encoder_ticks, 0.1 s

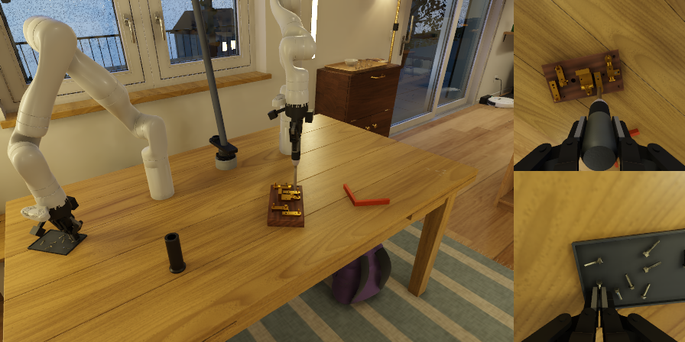R joints -58 38 16 117 -12 34 27, 167 -665 29, -10 11 -99, -82 -58 2, 2. L joints 51 22 19 92 -7 66 111, 417 59 240, 1 0 -100, -63 78 -1, 31. Camera 1186 -616 687, -73 49 -48, 57 82 -3
1383,2484,2233,3381,1913,2436,2360,2,2628,2303,2267,3098,1966,2800,3308,31

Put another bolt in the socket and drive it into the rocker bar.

1384,2488,2233,3381,1913,2434,2359,0,2623,2307,2266,3092,1964,2805,3313,0
